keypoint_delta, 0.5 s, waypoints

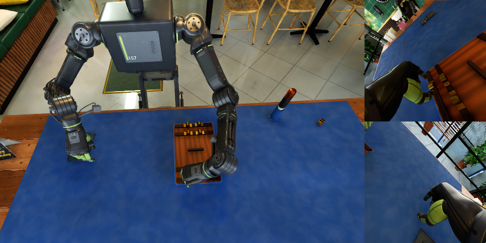R -387 691 289, 0 100 0, 22 0 -98, 23, tips 16 20 124, 15 74 126, 7 43 74, -10 40 66, -21 39 59. L 22 767 212, 2 100 0, 100 -2 4, 24, tips 14 -20 124, 15 -74 125, 6 -44 74, -10 -40 66, -21 -39 59. Base. Camera 824, -2 85 53, 100 2 0

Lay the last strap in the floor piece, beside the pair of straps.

R500500500501500495499500504t500500500i500500500m500500500r500500500l501500499 L503487500490500501510500501t501493499i500507499m500500497r500500497l501500497 B500500500
